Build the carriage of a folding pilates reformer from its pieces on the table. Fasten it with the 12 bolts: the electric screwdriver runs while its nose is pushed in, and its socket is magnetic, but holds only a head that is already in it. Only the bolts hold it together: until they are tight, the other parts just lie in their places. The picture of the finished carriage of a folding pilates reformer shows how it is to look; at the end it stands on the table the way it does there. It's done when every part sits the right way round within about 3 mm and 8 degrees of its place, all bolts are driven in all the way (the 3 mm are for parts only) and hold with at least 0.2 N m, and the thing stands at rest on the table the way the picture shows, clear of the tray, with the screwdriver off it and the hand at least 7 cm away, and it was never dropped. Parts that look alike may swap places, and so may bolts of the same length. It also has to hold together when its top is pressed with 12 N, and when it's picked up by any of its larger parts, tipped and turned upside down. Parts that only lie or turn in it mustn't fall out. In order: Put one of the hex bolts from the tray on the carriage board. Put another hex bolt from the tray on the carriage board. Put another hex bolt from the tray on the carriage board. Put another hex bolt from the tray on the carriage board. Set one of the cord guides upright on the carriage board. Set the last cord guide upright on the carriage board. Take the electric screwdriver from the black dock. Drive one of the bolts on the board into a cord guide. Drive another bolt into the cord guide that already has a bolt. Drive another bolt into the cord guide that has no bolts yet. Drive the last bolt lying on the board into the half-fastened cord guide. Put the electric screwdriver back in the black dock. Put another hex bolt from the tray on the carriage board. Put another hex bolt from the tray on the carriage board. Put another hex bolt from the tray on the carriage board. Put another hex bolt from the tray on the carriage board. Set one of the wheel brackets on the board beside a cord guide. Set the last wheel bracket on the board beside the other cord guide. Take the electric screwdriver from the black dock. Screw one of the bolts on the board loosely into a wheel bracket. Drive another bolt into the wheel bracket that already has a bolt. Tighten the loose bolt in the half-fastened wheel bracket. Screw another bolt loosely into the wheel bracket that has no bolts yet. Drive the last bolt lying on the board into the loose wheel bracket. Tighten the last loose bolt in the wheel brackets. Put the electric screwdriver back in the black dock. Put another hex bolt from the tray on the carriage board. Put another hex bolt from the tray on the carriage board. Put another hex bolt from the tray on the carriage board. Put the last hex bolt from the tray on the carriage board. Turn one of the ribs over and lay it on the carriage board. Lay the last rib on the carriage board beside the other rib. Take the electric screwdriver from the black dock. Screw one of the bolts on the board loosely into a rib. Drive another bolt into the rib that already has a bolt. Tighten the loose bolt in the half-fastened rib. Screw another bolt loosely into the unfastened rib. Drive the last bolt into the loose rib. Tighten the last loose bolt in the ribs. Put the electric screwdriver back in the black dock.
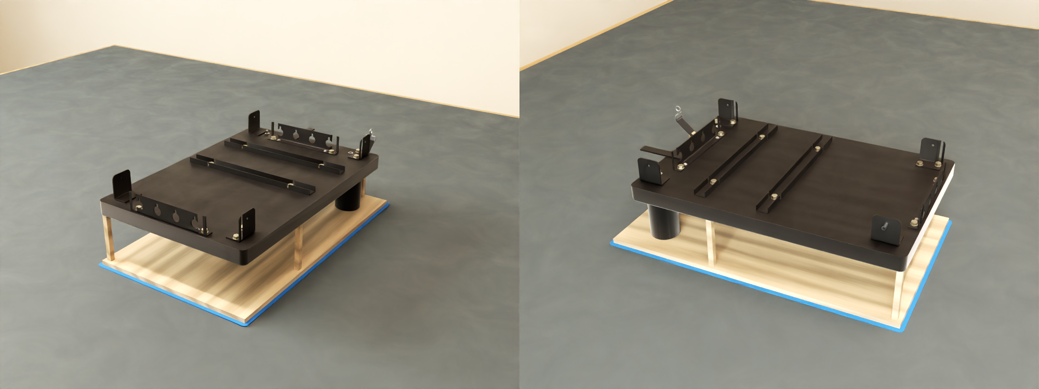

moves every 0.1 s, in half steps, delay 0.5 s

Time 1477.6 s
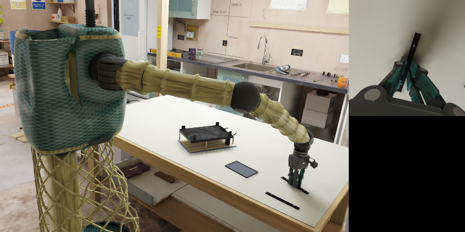C520 R651693571500600500412500452012e565574515

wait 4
R500496500
R500494500
R500488500
R498482500
R496478504
R490476510
R478476524
R464478536500502500500
R447480555
R437478567500502500500
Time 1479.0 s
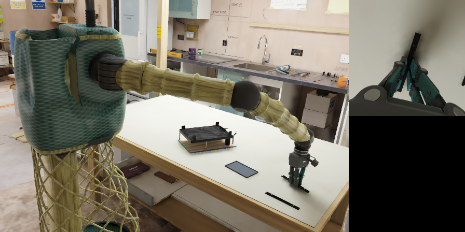C520 R651690571500600500412500452012e564572514

R431478573
R427478575500502502500
R425480575500502502500
R425482573500502502500
R429484571500502502500
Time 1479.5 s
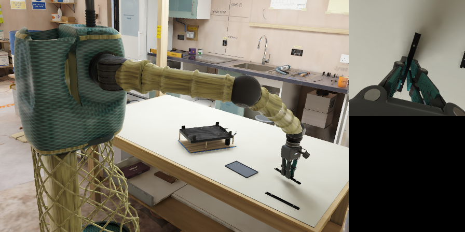C520 R640684583501600500412501453012e564566512

R429484571500504502500
R429482573
R429480573500502500500
R427482571e506490534
R429484571500502500500
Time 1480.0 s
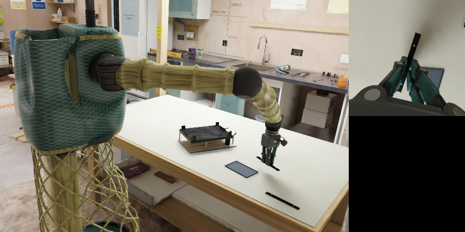C520 R621679603501600500411501455012e565559516

R431484571
R431482573500502502500
R427482575500502502500
R423480575500502500500
R425482573500502500500e507492554
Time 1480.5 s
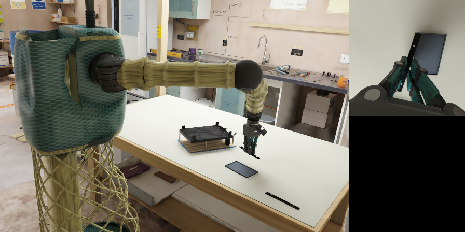C520 R601675623501600500410501457012e567555526

R429484571
R431484569500502502500
R429484571500504500500
R431480573
R433480573500502500500
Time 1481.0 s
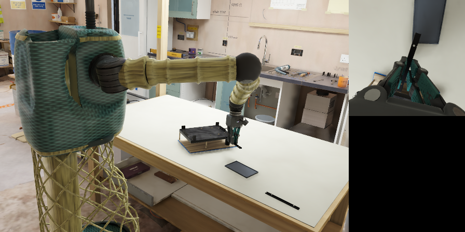C520 R581670644501600500409501458012e569551541

R435480573
R435482571502502502500
R441492561e493504558
R451504549500502500500
R466516532
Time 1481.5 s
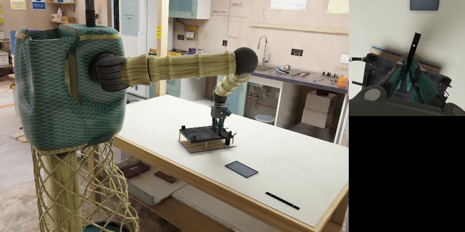C520 R563665663501600499408501461012e569548559

R480524518
R490524506
R496516502
R498508500
hold
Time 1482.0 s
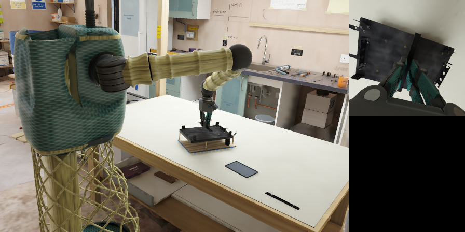C520 R549664679501600499407500462012e567548576

hold
hold
hold
hold
hold
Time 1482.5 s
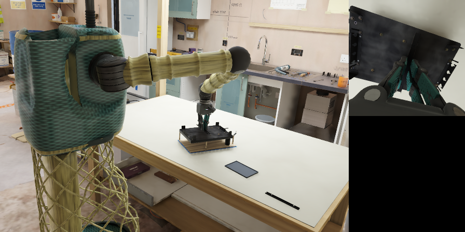C520 R547669680501600500407500462012e567550578

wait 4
R500500500
R500504500
R500510500
R500514500
R500516500502502500500
R498514502
R498510500
hold
R500500500
hold
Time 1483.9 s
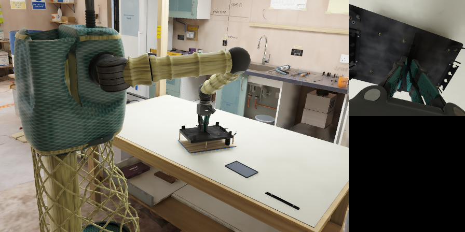C520 R547671680500600500407500462012e567552578

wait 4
R500502500
R500504502
R500504502
R500502500
R498502498
R498504498
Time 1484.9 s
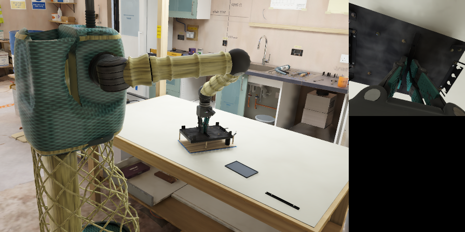C520 R547673680500600501407501463012e567553578

R500504500
R500500500
hold
hold
hold
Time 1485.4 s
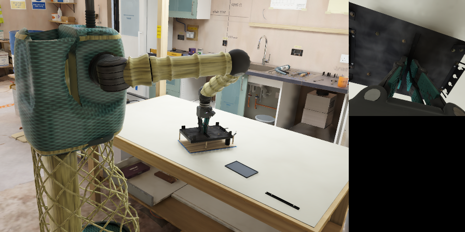C520 R547674680500600501407501463012e567553579

hold
hold
hold
hold
R498500502500500500514
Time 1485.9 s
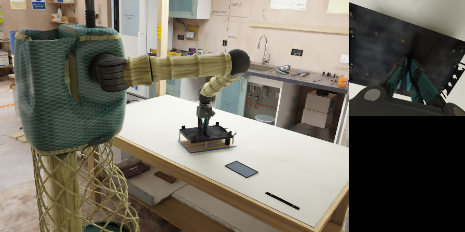C520 R547674680501600500407501463012e567553579

R498500502500500500510
hold
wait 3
R500498500
R500496500
R500492500500500500505
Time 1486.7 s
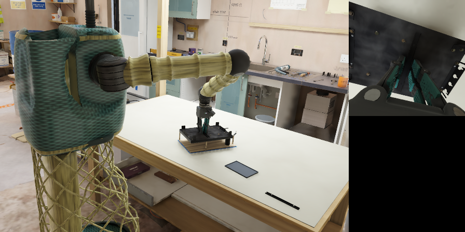C520 R547674680501600500407501463022e567553579

R498484500
R498474500500500500504
R500470500
R500472500
R500476500
R500484500
